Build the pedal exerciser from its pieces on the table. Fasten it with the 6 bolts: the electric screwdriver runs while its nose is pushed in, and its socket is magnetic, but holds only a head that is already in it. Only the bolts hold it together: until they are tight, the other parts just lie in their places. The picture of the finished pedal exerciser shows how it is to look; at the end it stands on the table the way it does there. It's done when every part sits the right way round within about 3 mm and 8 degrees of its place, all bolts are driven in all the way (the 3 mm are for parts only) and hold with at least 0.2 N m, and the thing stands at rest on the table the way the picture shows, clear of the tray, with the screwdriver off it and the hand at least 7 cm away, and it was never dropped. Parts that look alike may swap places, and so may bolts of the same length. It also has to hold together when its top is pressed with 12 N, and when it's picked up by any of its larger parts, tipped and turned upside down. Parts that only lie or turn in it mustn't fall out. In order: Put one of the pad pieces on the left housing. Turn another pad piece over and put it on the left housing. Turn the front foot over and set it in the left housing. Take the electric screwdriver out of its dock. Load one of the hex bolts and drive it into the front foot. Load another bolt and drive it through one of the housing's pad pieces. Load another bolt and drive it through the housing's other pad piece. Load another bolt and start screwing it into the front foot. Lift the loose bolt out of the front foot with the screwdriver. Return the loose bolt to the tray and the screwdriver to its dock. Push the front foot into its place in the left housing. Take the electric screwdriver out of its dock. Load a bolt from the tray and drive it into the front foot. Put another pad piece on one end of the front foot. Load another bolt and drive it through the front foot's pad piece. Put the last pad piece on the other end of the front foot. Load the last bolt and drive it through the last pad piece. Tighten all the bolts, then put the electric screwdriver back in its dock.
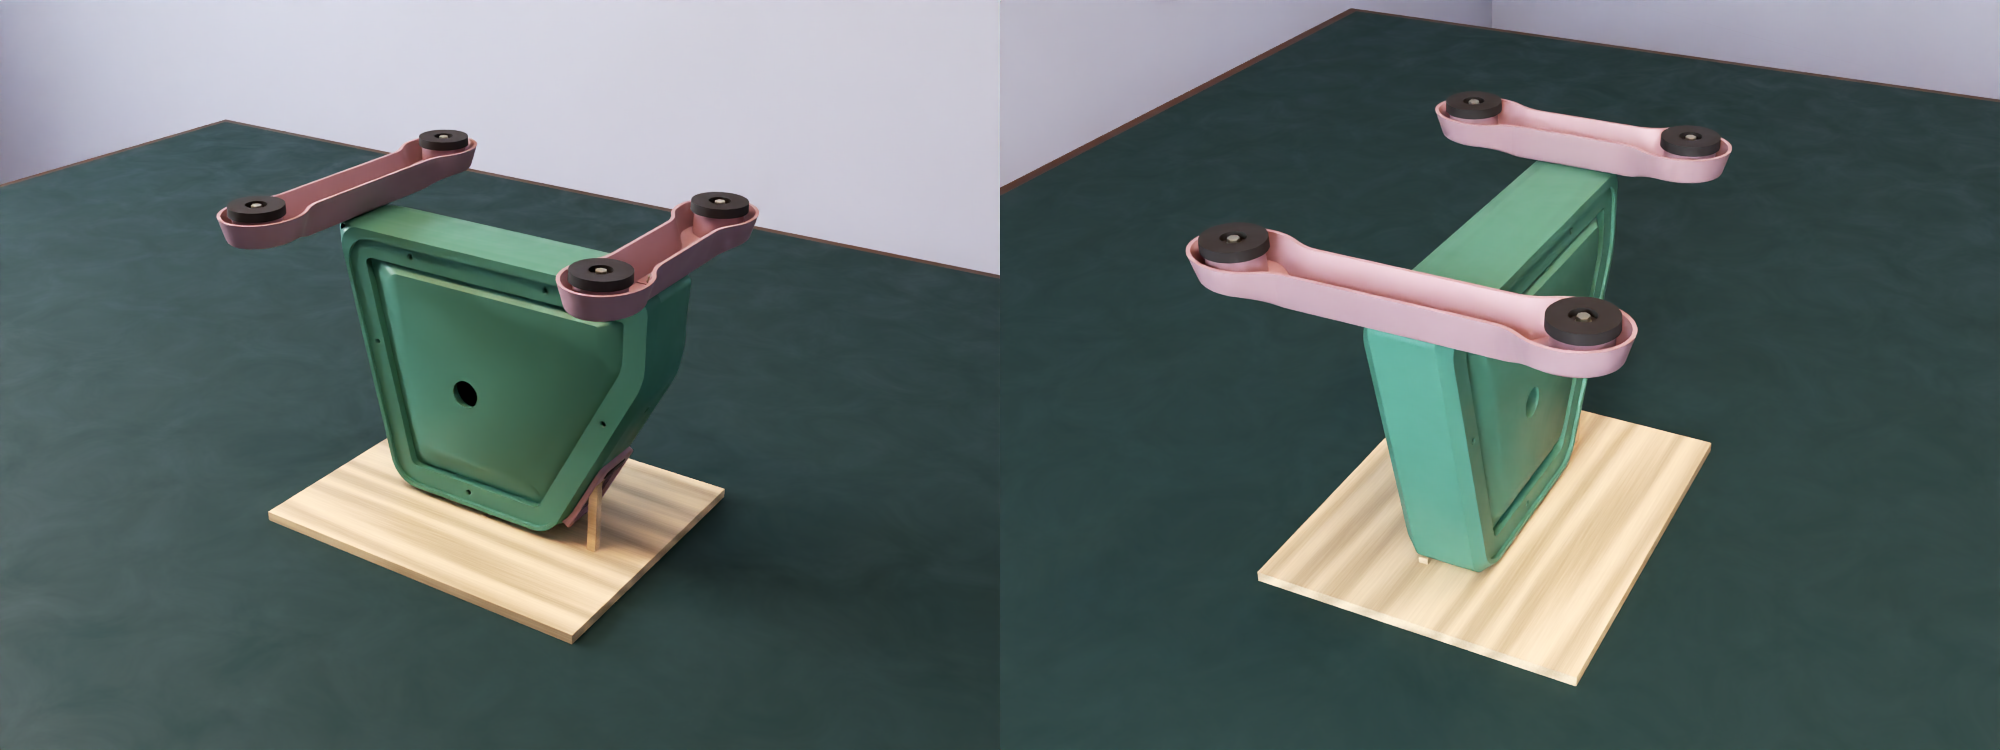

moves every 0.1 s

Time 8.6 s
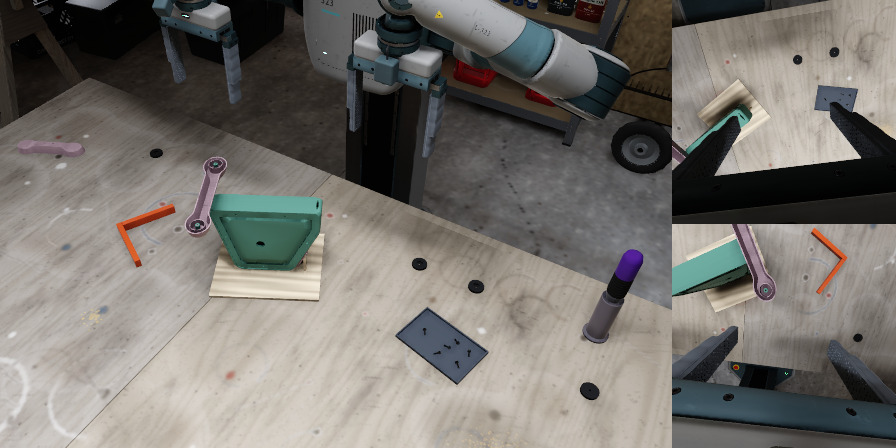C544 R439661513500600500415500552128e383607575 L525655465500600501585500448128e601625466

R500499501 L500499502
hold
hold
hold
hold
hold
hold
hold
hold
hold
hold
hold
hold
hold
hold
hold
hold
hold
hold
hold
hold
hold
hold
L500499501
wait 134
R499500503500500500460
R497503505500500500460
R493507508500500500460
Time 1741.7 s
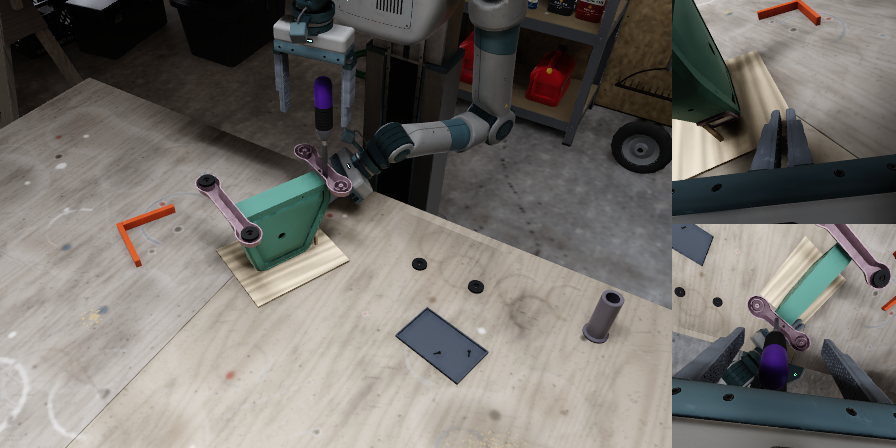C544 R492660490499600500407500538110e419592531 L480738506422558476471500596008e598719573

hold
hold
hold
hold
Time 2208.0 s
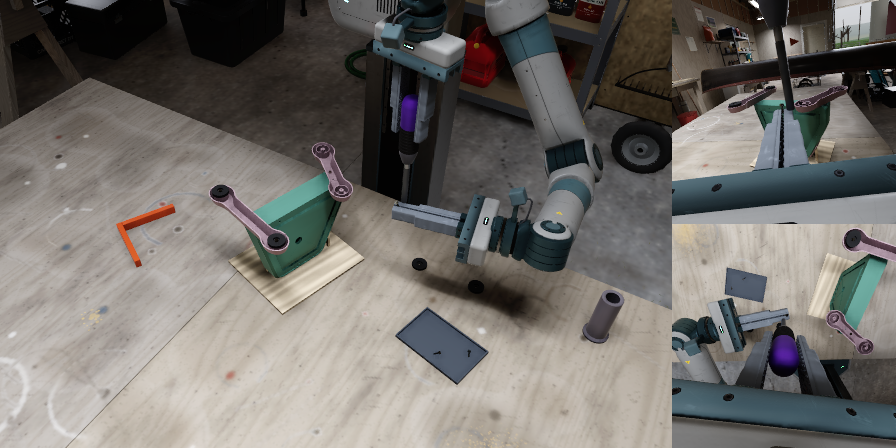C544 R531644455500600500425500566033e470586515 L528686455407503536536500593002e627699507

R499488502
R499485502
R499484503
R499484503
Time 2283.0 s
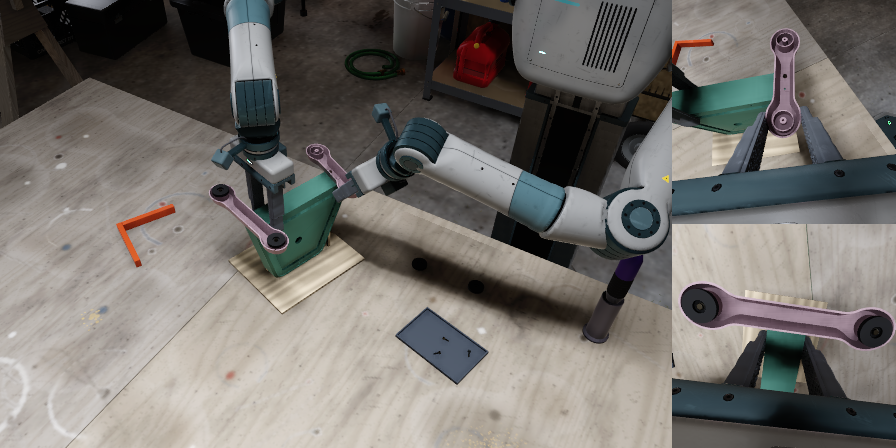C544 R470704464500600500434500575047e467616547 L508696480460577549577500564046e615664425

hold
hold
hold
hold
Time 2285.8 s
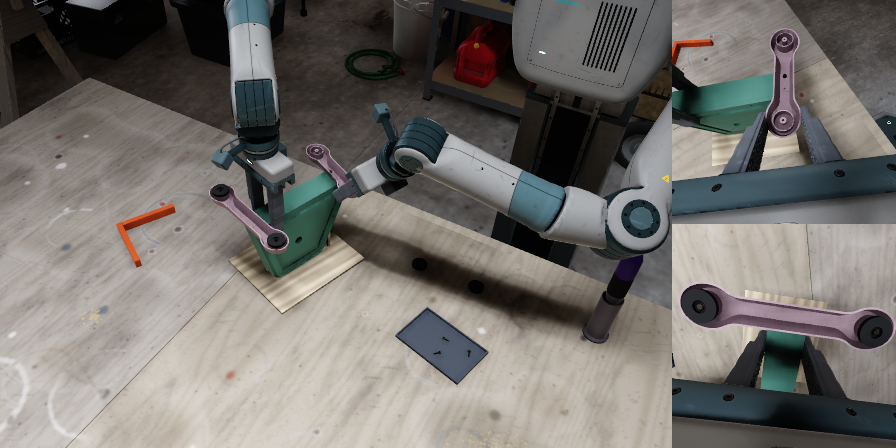C544 R470704464500600500434500575047e467616547 L508696480460577549577500564046e615664425

hold
hold
hold
hold
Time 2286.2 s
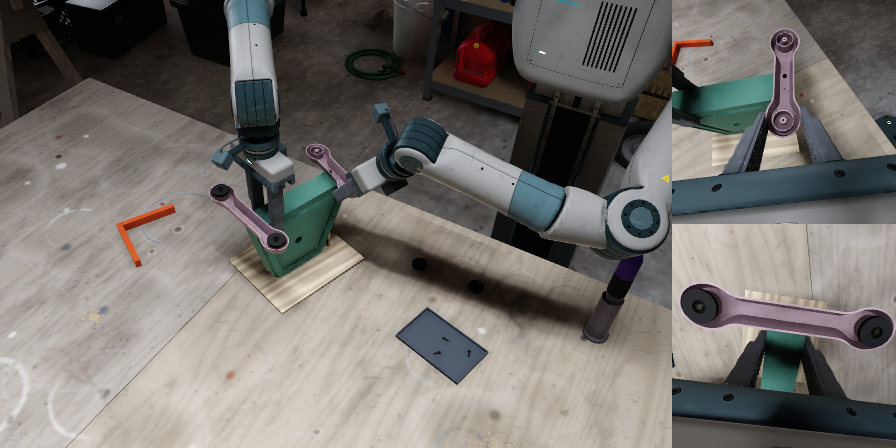C544 R470704464500600500434500575047e467616547 L508696480460577549577500564046e615664425

hold
hold
hold
hold
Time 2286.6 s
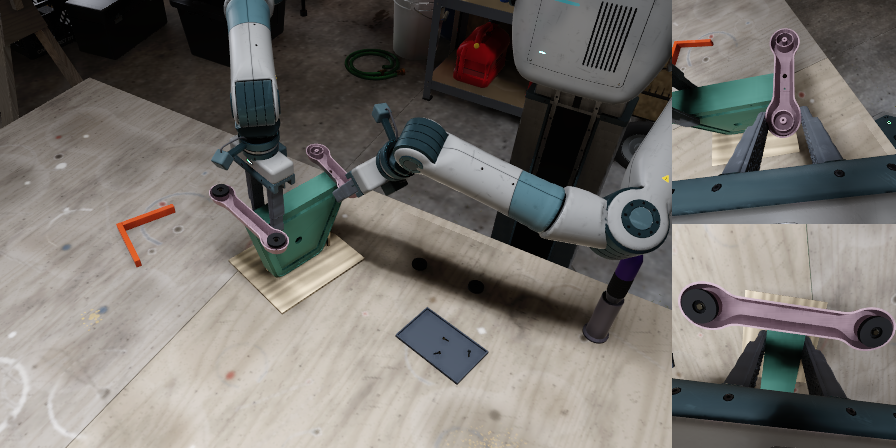C544 R470704464500600500434500575047e467616547 L508696480460577549577500564046e615664425

hold
hold
hold
hold
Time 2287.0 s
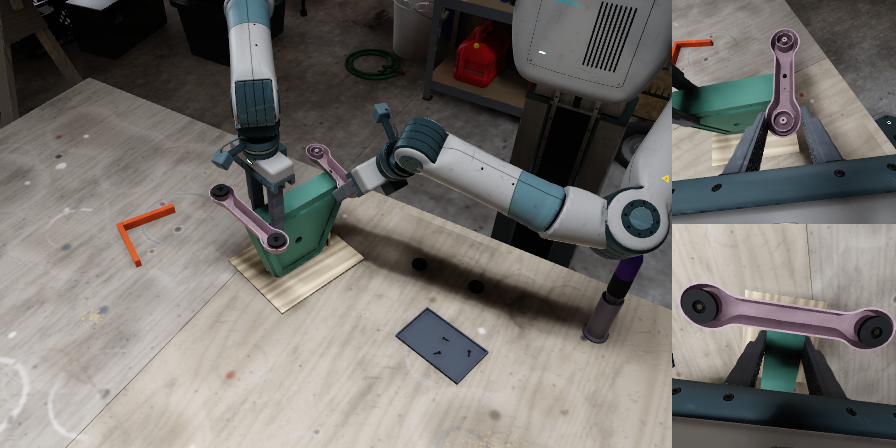C544 R470704464500600500434500575047e467616547 L508696480460577549577500564046e615664425

hold
hold
hold
L504499504500500500500
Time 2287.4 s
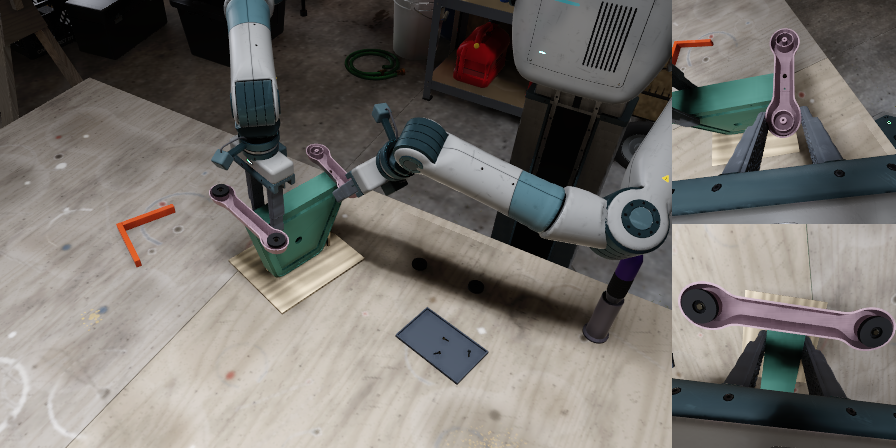C544 R470704464500600500434500575047e467616547 L508696480460577549577500564046e615664425

L506499505500499500500e502505503
L507500507500497500500
L508500507500497499500
L507500507
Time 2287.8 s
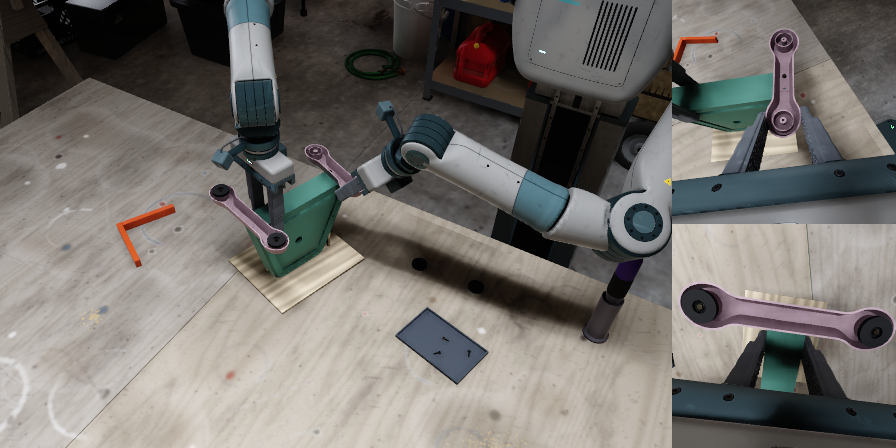C544 R470704464500600500434500575047e467616547 L509696480457577546574501567046e617665425

hold
L504500505501502499500
hold
hold
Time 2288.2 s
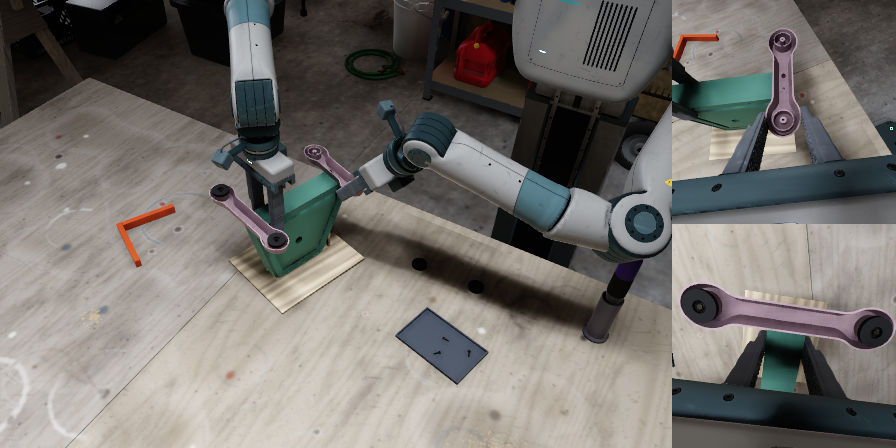C544 R470704464500600500434500575047e467616547 L509696481457578546573500569046e617666425

hold
hold
hold
hold
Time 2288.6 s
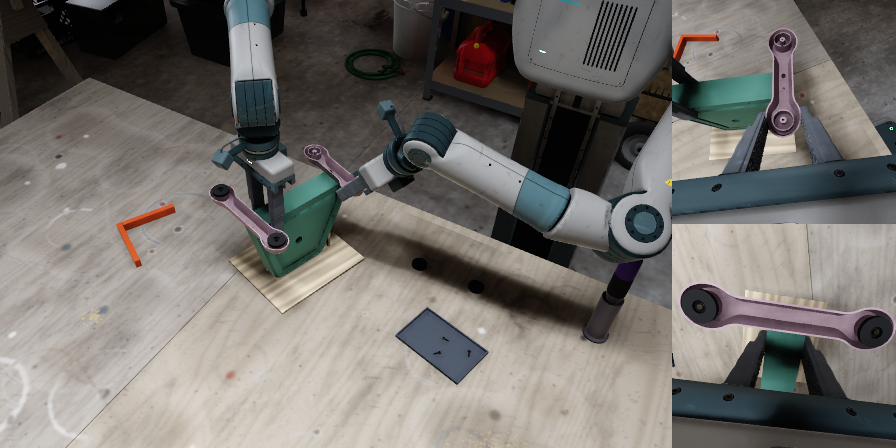C544 R470704464500600500434500575047e467616547 L509696481456578546573500569046e617666425

hold
hold
hold
hold
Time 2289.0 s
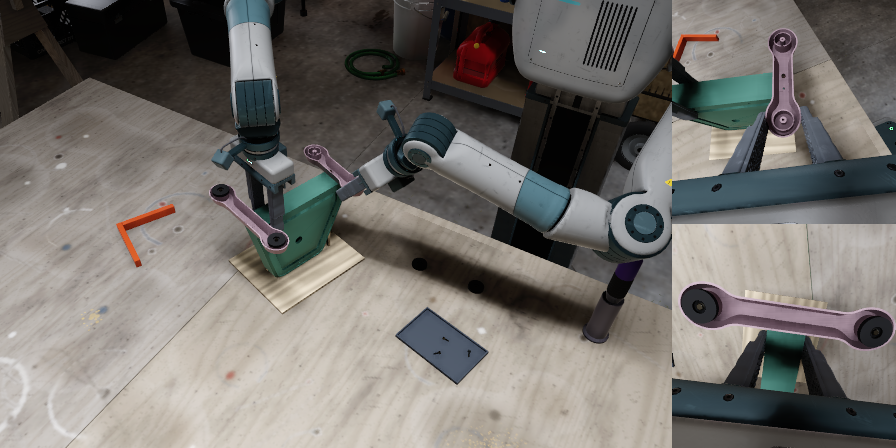C544 R470704464500600500433500575047e467616547 L509696481456578546573500569046e617666425

hold
hold
hold
hold
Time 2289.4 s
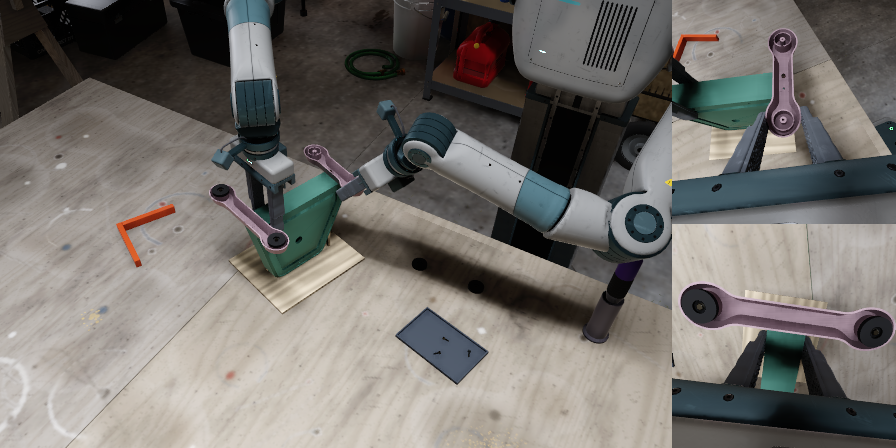C544 R470704464500600500433500575047e467616547 L509696481456578546573500569046e617666425

hold
hold
hold
hold
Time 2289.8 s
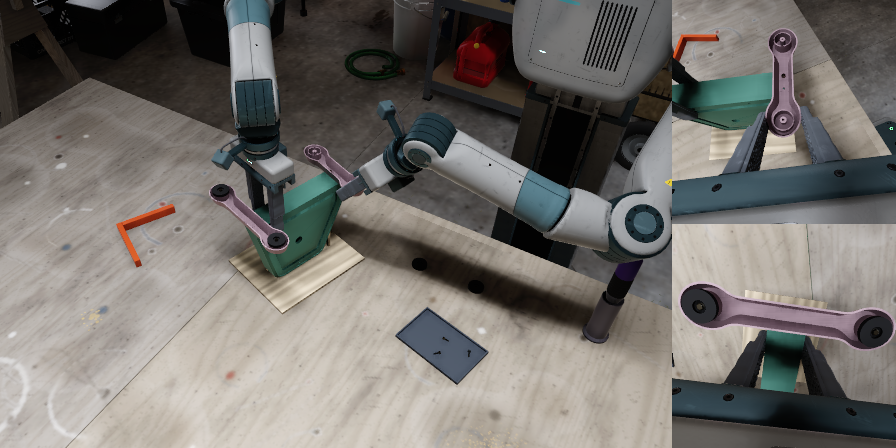C544 R470704464500600500433500575047e467616547 L509696481456578546573500569046e617666425

hold
hold
hold
hold
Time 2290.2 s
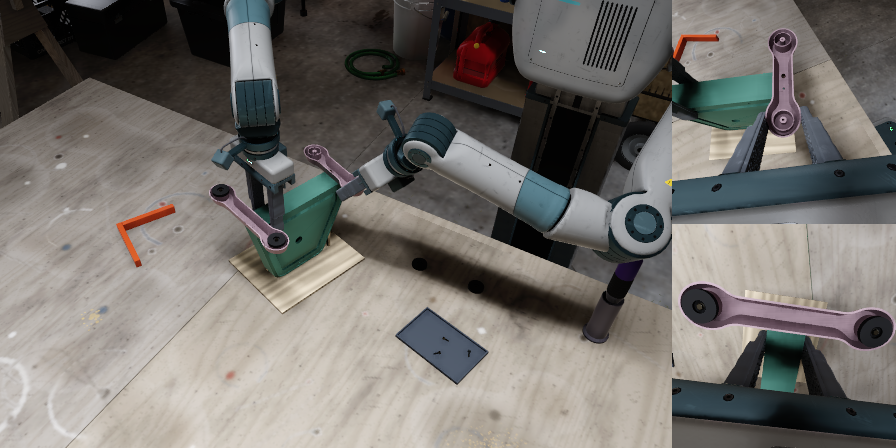C544 R470704464500600500433500575047e467616547 L509696481456578546573500569046e617666425

hold
hold
hold
hold
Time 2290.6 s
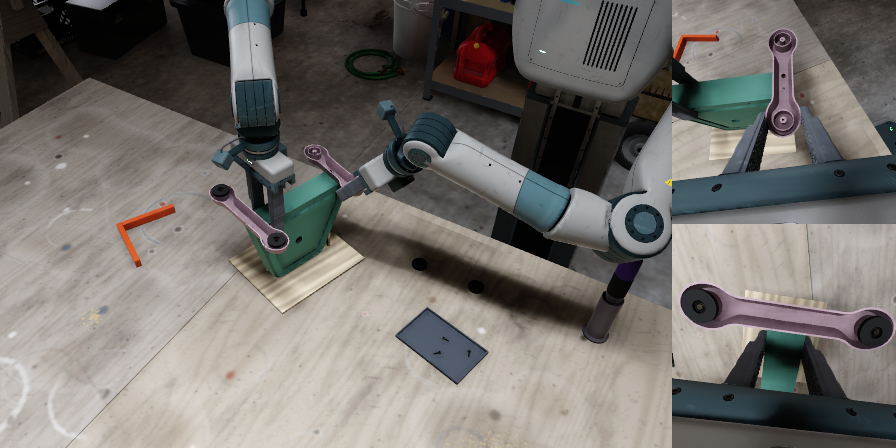C544 R470704464500600500433500575047e467616547 L509696481456577546573500569046e617666425

L504500505
L505500506500501500500
L506500507500500500500
hold
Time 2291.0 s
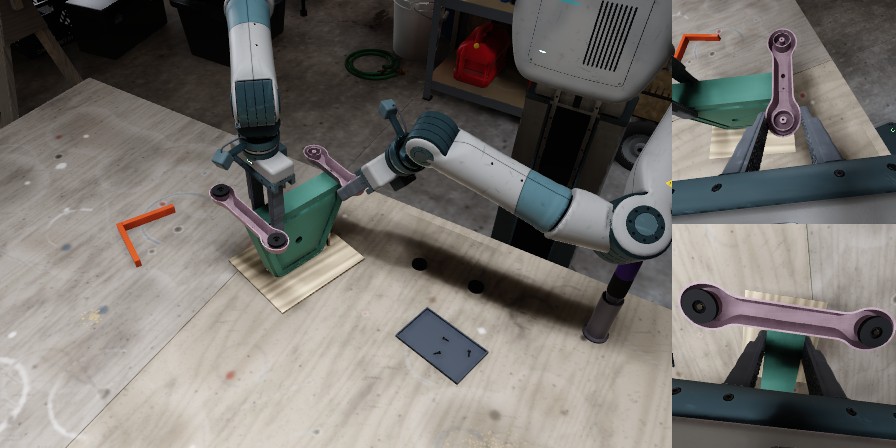C544 R470704464500600500433500575047e467616547 L510696481455577545571501570046e618666425

L505500506
hold
hold
hold
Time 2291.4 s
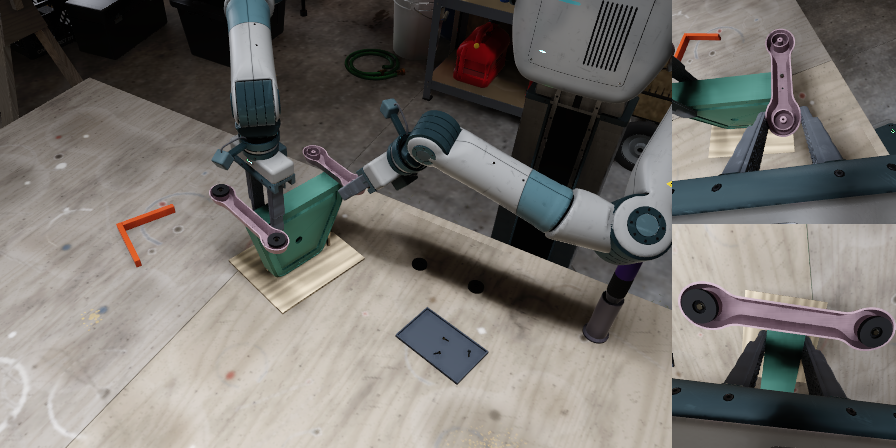C544 R470704464500600500433500575047e467616547 L510696481455577545571501571046e618666424

hold
hold
hold
hold
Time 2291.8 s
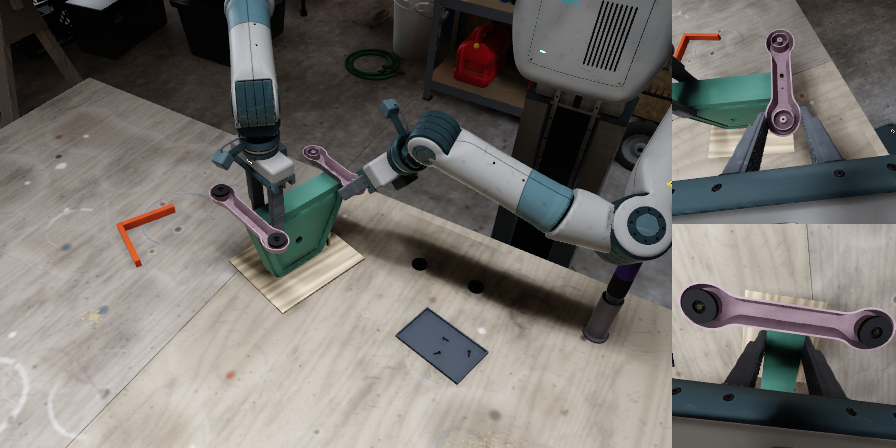C544 R470704464500600500433500575047e467616547 L510696481455577545571501570046e618666424

hold
hold
hold
hold
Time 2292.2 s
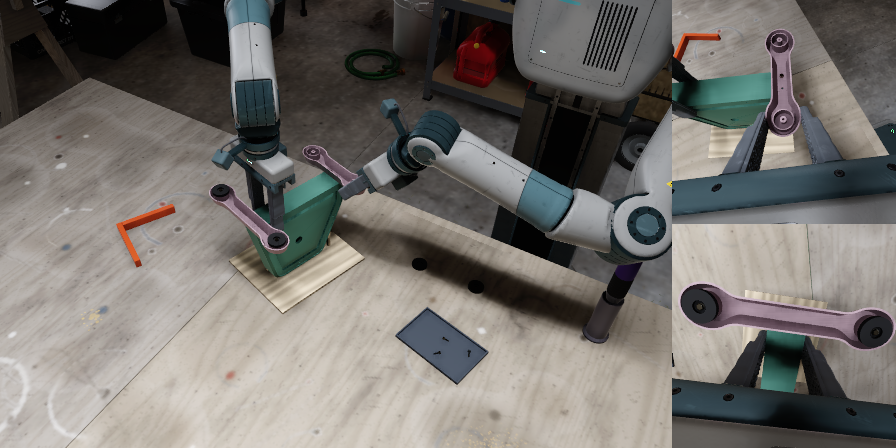C544 R470704464500600500433500575047e467616547 L510696481455577545571501570046e618666424

hold
hold
hold
hold
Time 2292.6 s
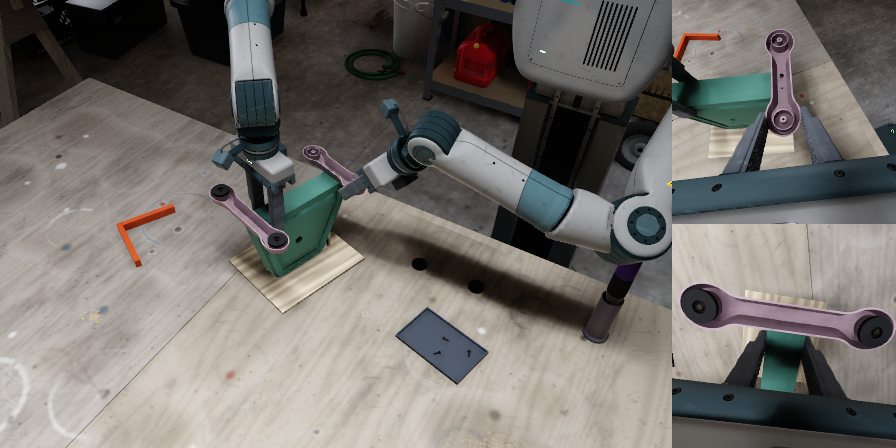C544 R470704464500600500433500575047e467616547 L510696481455577545571501570046e618666425

hold
hold
hold
hold
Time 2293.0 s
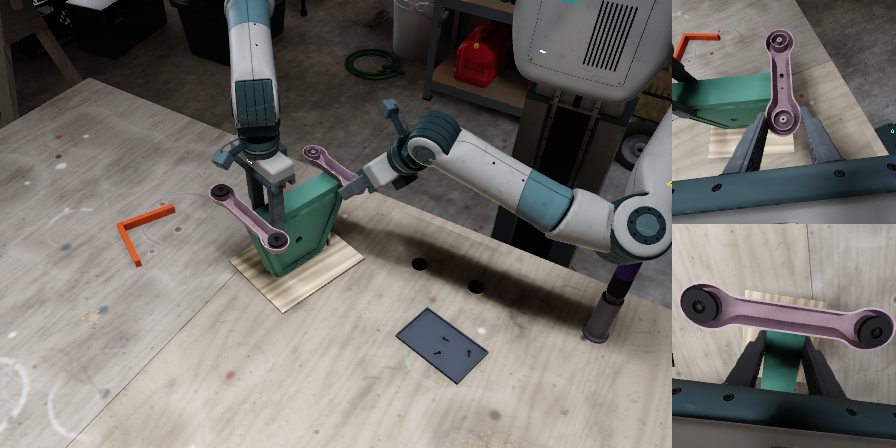C544 R470704464500600500433500575047e467616547 L510696481455577545571501570046e618666425

hold
hold
hold
hold
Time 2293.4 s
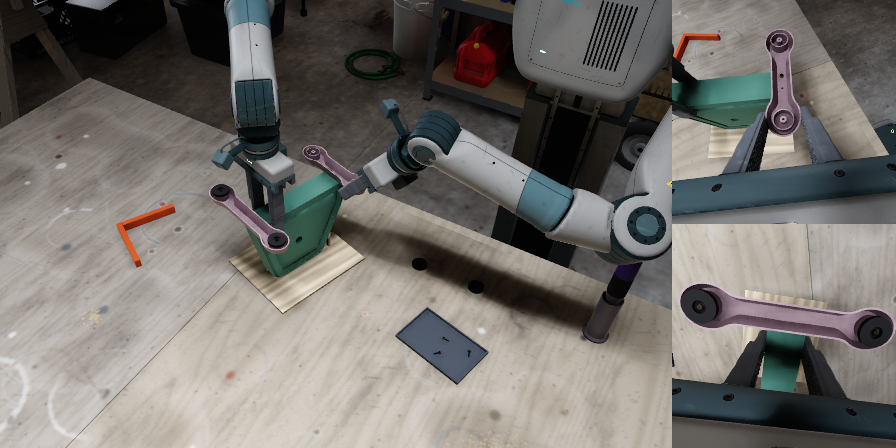C544 R470704464500600500433500575047e467616547 L510696481455577545571501570046e618666425

hold
hold
hold
hold
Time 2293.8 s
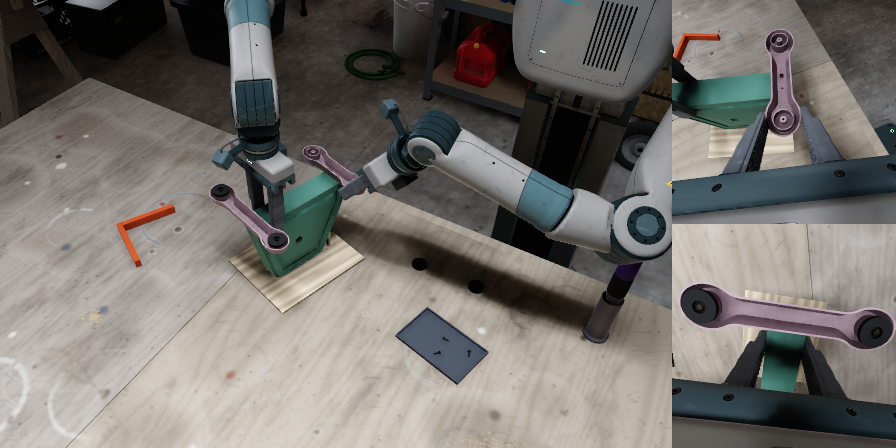C544 R470704464500600500433500575047e467616547 L510696481455577545571500570046e618666425

hold
hold
hold
hold
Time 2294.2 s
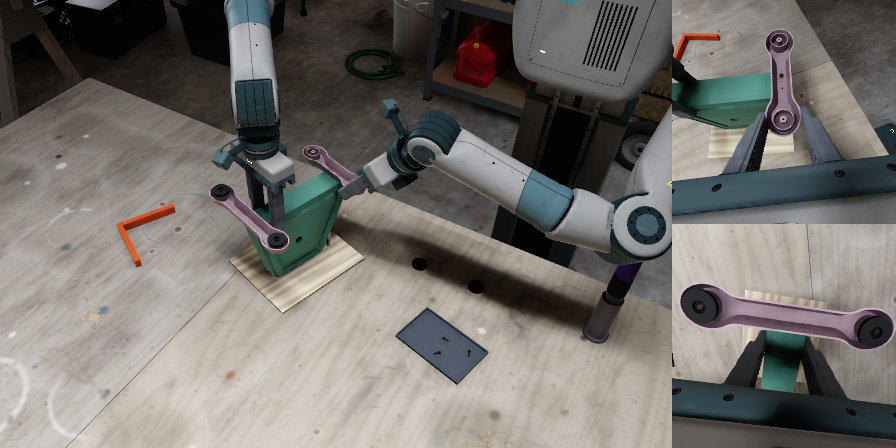C544 R470704464500600500433500575047e467616547 L510696481455577545571500570046e618666425

hold
hold
hold
hold
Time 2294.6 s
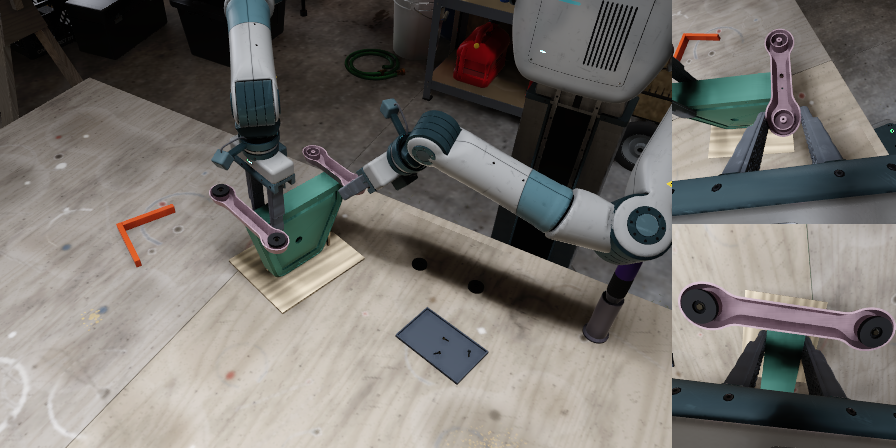C544 R470704464500600500433500575047e467616547 L510696481455577545571500570046e618666425

hold
hold
hold
hold
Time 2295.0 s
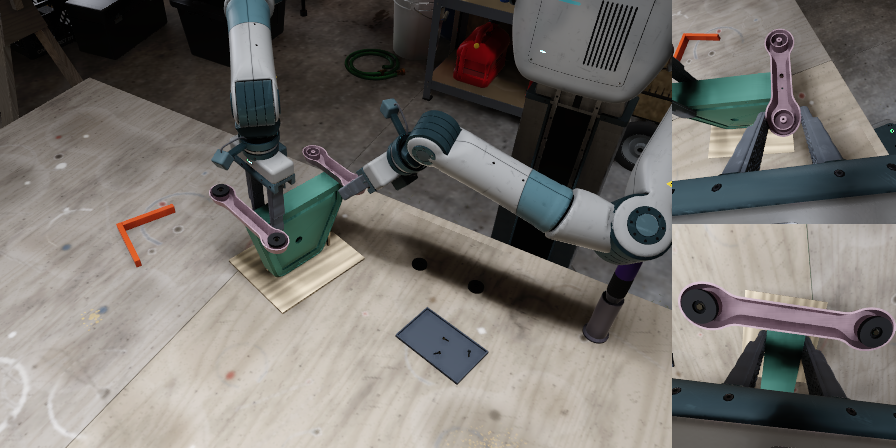C544 R470704464500600500433500575047e467616547 L510696481455577545571500570046e618666425

hold
hold
hold
hold
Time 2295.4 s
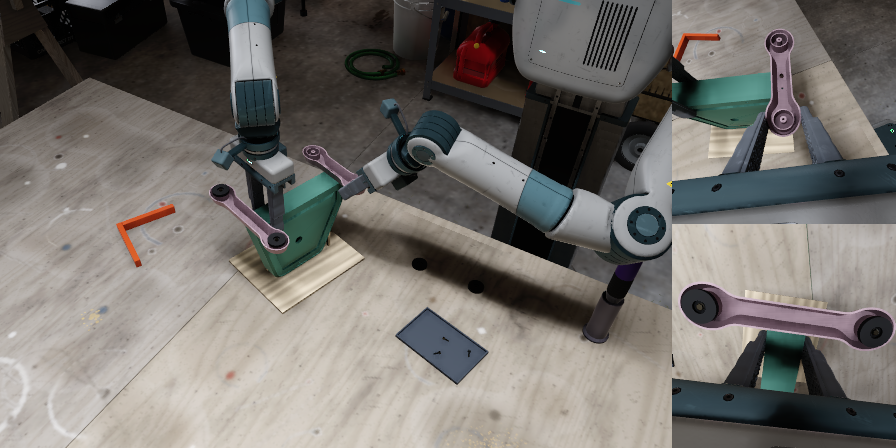C544 R470704464500600500433500575047e467616547 L510696481455577545571500570046e618666425

hold
hold
hold
hold
